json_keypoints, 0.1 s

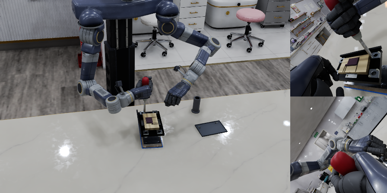R 304 15 265, -77 63 11, 64 77 8, 0, tips 35 63 103, 20 36 71, 6 36 68, -9 32 63, -22 31 60. L 420 90 152, 11 -27 -96, -36 89 -29, 6, tips 18 -32 106, 18 -62 108, 7 -44 74, -10 -40 66, -21 -39 60. Base. Camera 1620 -558 1149, -76 32 -57, 38 93 2
{"right": {"points": [396.7, -60.5, 252.0, 297.8, 7.2, 264.1, 310.5, 22.5, 265.8], "thumb": [35.2, 62.5, 103.0], "index": [19.7, 35.6, 70.9], "middle": [5.7, 36.3, 68.2], "ring": [-9.2, 32.3, 62.8], "little": [-22.1, 31.3, 59.9]}, "left": {"points": [407.1, 122.3, 266.9, 415.3, 101.5, 148.3, 424.6, 78.8, 155.7], "thumb": [17.6, -32.1, 106.3], "index": [17.9, -61.9, 107.8], "middle": [6.6, -43.5, 73.7], "ring": [-10.3, -40.2, 65.8], "little": [-21.1, -38.8, 59.7]}, "base": [0.0, 0.0, 0.000]}

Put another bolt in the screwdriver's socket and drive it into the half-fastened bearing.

{"right": {"points": [396.3, -62.1, 253.1, 297.4, 5.7, 264.7, 310.2, 21.0, 266.3], "thumb": [34.0, 64.5, 102.1], "index": [21.8, 44.6, 54.8], "middle": [5.4, 45.1, 57.0], "ring": [-10.7, 43.5, 54.1], "little": [-21.8, 40.5, 48.8]}, "left": {"points": [406.9, 122.3, 266.9, 415.1, 101.7, 148.3, 424.5, 78.6, 155.8], "thumb": [17.9, -31.2, 106.8], "index": [17.9, -61.7, 107.8], "middle": [6.5, -43.6, 73.9], "ring": [-10.4, -40.2, 65.7], "little": [-20.9, -38.7, 59.7]}, "base": [0.0, 0.2, 0.000]}
